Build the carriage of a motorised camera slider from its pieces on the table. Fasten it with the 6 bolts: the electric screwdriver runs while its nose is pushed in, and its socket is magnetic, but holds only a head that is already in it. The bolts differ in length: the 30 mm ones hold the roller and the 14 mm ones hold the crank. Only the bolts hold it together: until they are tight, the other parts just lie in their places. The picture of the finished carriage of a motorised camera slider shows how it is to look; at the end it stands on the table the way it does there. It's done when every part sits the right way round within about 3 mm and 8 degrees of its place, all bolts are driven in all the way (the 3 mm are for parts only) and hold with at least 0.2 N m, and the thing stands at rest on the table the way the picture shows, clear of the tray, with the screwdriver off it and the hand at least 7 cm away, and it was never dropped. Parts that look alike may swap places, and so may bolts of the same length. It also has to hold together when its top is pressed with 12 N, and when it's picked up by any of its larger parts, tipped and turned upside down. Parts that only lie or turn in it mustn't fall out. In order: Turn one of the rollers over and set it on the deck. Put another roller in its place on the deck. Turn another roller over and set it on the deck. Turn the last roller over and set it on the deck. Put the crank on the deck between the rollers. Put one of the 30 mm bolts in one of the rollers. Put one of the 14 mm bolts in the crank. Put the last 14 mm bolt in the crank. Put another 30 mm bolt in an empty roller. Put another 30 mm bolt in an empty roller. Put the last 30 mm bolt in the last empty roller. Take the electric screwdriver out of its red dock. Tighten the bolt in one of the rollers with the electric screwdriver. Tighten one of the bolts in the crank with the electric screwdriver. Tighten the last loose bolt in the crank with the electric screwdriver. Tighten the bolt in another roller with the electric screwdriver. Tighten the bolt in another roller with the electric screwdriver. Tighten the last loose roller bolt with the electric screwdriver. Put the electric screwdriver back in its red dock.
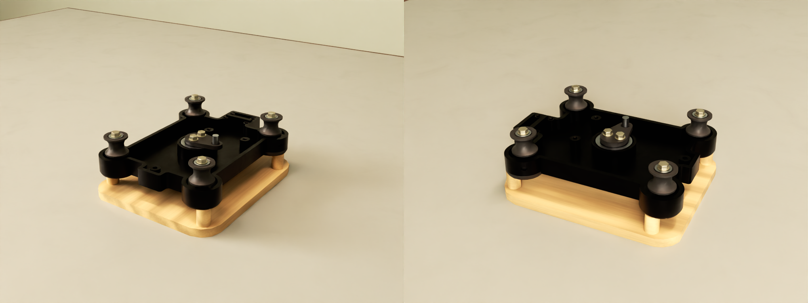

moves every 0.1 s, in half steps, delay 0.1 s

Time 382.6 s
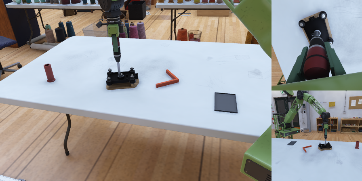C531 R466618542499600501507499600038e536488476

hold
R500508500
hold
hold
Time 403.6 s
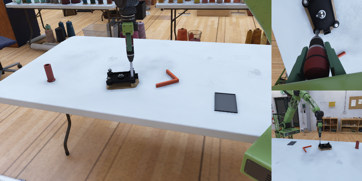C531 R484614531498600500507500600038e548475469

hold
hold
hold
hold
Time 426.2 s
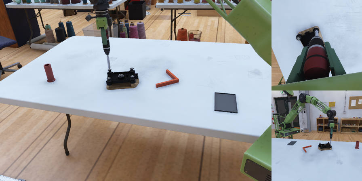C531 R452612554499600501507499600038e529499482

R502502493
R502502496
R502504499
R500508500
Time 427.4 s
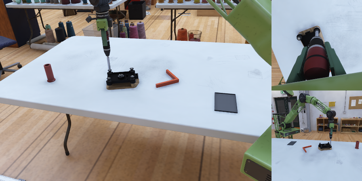C531 R452613553499600501507499600038e529499481

hold
hold
hold
hold
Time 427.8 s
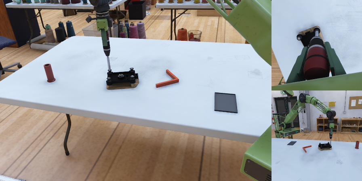C531 R452613553499600501507499600038e529499481

hold
R500506500
R500508500
hold
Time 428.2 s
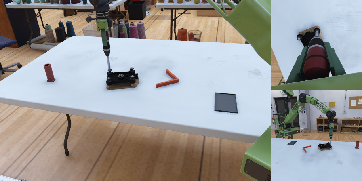C531 R452614553499600501507499600038e529499481

hold
R500508500
R500508500
hold
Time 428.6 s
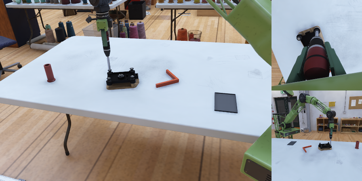C531 R452614553499600501507499600038e529499481

hold
hold
hold
hold
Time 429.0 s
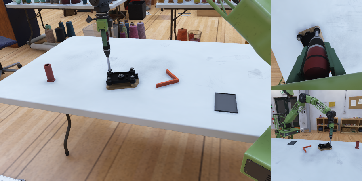C531 R452614553499600501507499600038e529499481

R500508500
hold
hold
hold
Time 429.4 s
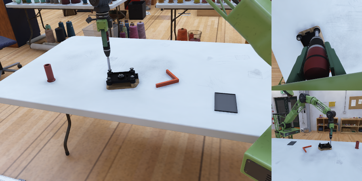C531 R452614553499600501507499600038e529499482

R500508500
hold
hold
hold
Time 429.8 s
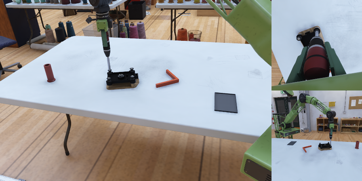C531 R452614553499600501507499600038e529499482

hold
hold
R500508500
hold
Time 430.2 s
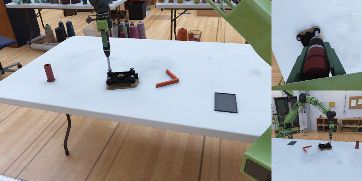C531 R452614553499600501507499600038e529499482

hold
hold
hold
R502506499
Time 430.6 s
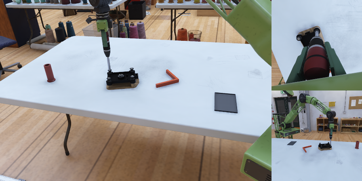C531 R452615553499600501507499600038e529499482

hold
hold
hold
R500506500
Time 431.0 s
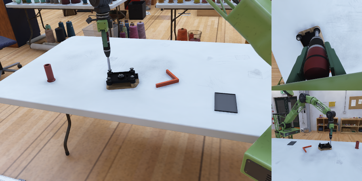C531 R452615553498600501506499600038e529499481

R500508500
hold
R500508500
hold
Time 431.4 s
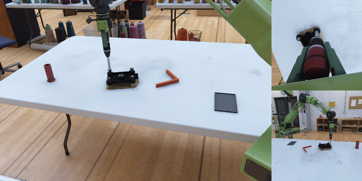C531 R452615553499600501507499600038e529499481

hold
hold
hold
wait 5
R501492502
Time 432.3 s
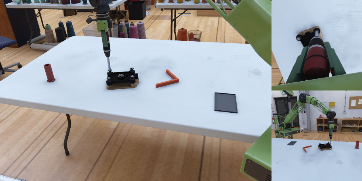C531 R452615553499600501507499600038e529499481

R503464500
R503456500
R500466500
hold
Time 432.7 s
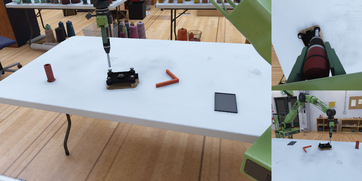C531 R452608553499600501507499600038e530497480

hold
hold
hold
hold
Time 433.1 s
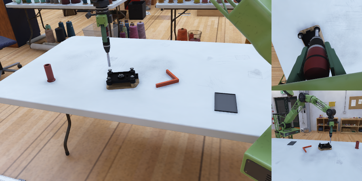C531 R452608553499600501507499600038e530497480

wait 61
R497494500
R489488499
R476486500
R457492500501500502500
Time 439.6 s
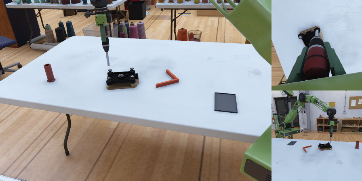C531 R450607553499600501507499600038e529498480

R446496502
R454498502
R472498501
R487498501
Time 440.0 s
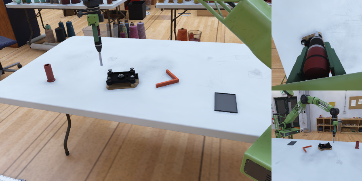C531 R440607553498600501507499600038e524503481

hold
hold
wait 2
B501501500
B508504500
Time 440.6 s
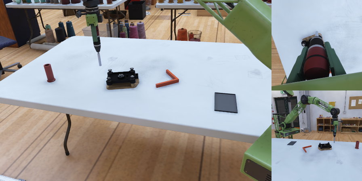C531 R440607553498600501507499600038e523504481

B520511500
B532519501
B542525501
B549528501
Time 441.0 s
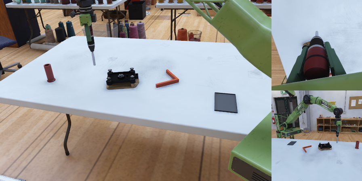C531 R429607556498600501507499600038e515504483

B552529501
B550529501
B546527501
B538522501
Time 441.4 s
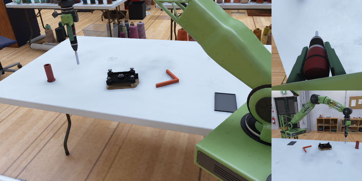C531 R401607564498600501506499600038e485504492

B527516500
B514508500
hold
hold
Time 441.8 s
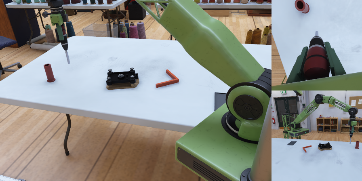C531 R393607567498600501506499600038e477504495

hold
hold
hold
hold
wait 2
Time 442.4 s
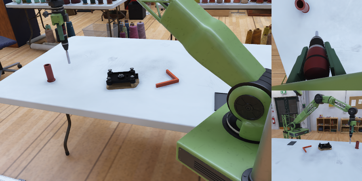C531 R393607567498600501506499600038e477504494

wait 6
R493496498
R480492496
R465488490
R448484486
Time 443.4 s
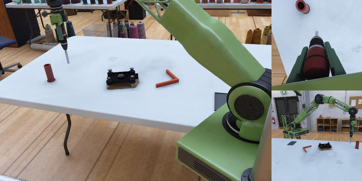C531 R391606566498600501506499600038e476505494

R432480482
R419478483
R416478483
R423484485497502500500
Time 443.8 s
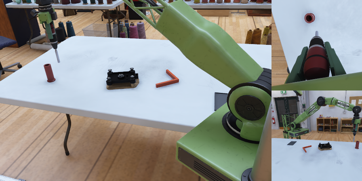C531 R375602562499600501506499600038e465516492

R441492487
R462504493500500500500
R480506496
hold
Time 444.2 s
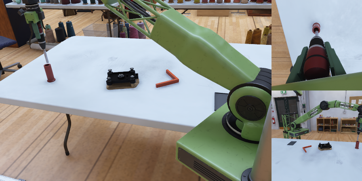C531 R364601560499600500507500600038e458526493

hold
hold
hold
hold
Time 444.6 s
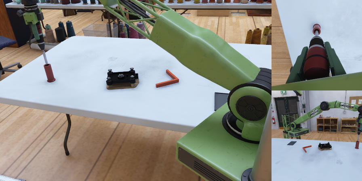C531 R363602560499600500507500600038e458526492

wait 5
R500498500
hold
R500504500
R500518500
R500540500
R500558500
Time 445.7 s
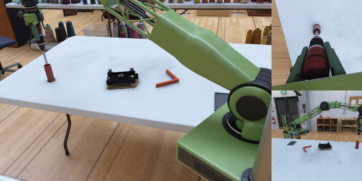C531 R363605560499600500507500600038e458527493

R498568501
R498568501
R500562500
R502542499
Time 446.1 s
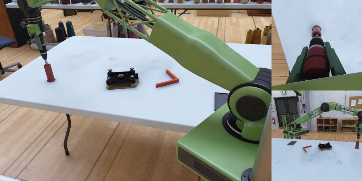C531 R363618560499600500507500600038e456531494

R500528500
R500520500
R500514500
R500504500
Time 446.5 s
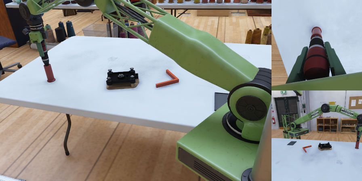C531 R363626560499600500507500600038e455533495

hold
hold
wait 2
R500502500501500502520
hold
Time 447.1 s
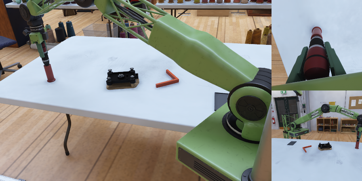C531 R363627560499600500507500600038e455534495

hold
hold
R500498500
R500486500
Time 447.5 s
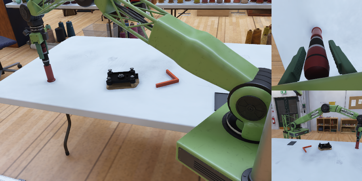C531 R363627560499600501507500600058e455533495

R499472498
R500448497
R503426497
R504414499
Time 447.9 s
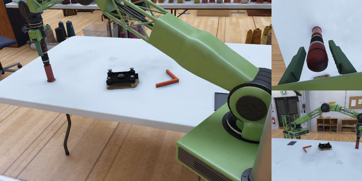C531 R363622560499600501507500600058e456531494

R503418500
R500438503
R498452501
R500476500
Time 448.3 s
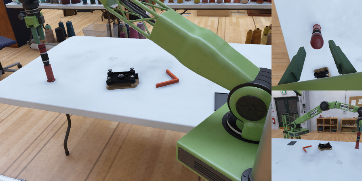C531 R364603560498600501507499600058e458525492

hold
hold
hold
hold
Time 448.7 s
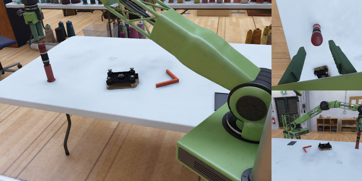C531 R364601560498600501507499600058e459525492

hold
hold
hold
hold
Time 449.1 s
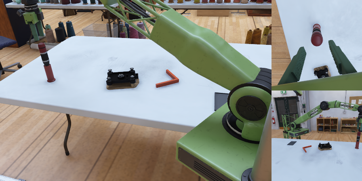C531 R364601560499600501507499600058e459525492

hold
hold
hold
hold
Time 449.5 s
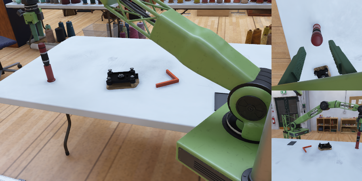C531 R364601560499600501507499600058e459525492

done
